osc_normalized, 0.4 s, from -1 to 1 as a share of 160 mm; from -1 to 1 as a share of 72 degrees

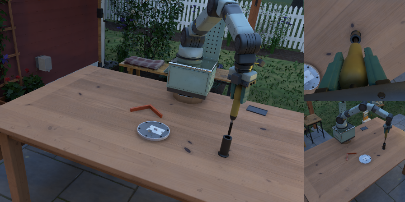R 500 303 280, -12 7 -99, 50 86 0, 35. Camera 1514 309 696, -84 -31 -44, -38 92 8

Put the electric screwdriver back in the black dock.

[0.000, -0.011, -0.046, 0.000, 0.000, 0.000, 0.99]
